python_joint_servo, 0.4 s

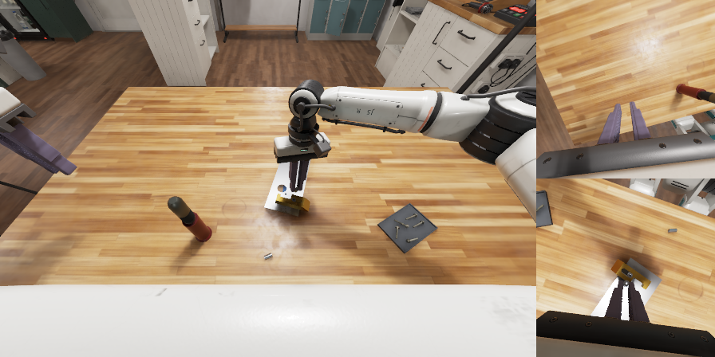R joints 84 23 -95 88 -86 89 56, 435 -85 70, -18 -3 -98, -17 99 0, 12. L joints 71 80 -51 106 93 -111 17, 380 442 232, 0 0 -100, -14 -99 0, 20. Torso joints 331. Base. Head 0 55. Camera 142 0 529, 57 0 -82, 0 -100 0
right.servo_j([1.473, 0.395, -1.660, 1.538, -1.503, 1.545, 0.970])
right.gripper.move(0.012)
left.servo_j([1.241, 1.399, -0.890, 1.852, 1.618, -1.930, 0.300])
left.gripper.move(0.020)
torso.move(0.331)
base.move(0.000, 0.000, 0.000)
head.move(0.000, 0.960)

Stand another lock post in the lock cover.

right.servo_j([1.406, 0.226, -1.638, 1.137, -1.357, 1.639, 0.948])
right.gripper.move(0.000)
left.servo_j([1.241, 1.399, -0.890, 1.851, 1.619, -1.930, 0.299])
